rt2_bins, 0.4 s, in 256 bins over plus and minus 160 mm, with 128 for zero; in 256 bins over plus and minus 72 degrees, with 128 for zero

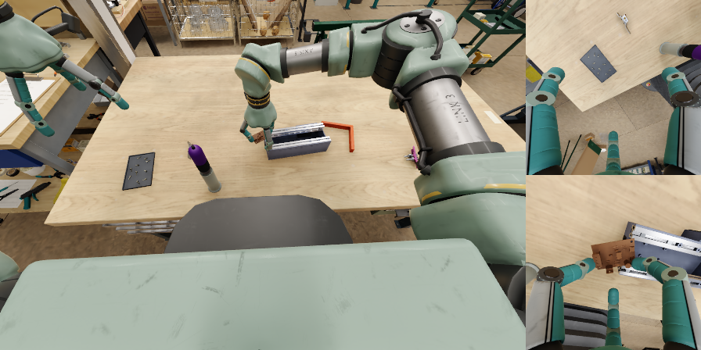R 490 -21 102, 0 -6 -100, -14 -99 6, 58, tips 0 -38 147, 33 19 147, -30 18 146. L 430 372 305, 0 0 -100, 0 -100 0, 142, tips 0 82 147, 71 -41 147, -71 -41 147. Base. Camera 92 -1 563, 49 -3 -87, -5 -100 0

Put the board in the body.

0 133 79 133 128 128 101 178 128 128 128 128 128 128 128 128 128 128 128 128 128 128 128 0 128 128 128 128 128 128 128 128 128 128 128 128
